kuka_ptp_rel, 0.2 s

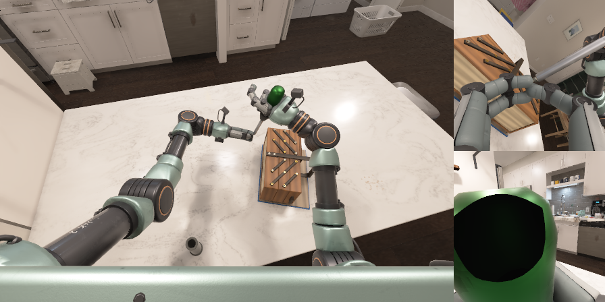R joints 7 2 107 87 -50 22, 586 -68 419, 61 77 20, 78 -62 0, 0, tips 0 7 135, 12 -31 59, -12 -31 61. L joints 37 -10 43 73 -88 38, 559 -94 229, -13 -98 -16, -68 -3 73, 0, tips 0 4 128, 12 -4 130, -12 -4 130. Torso joints 796. Base. Head 0 56. Camera 126 -1 785, 56 0 -83, 0 -100 0

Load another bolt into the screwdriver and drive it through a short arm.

L: PTP_REL {A1 0.01, A2 -0.15, A3 -0.05, A4 -0.11, A5 0.12, A6 0.00}
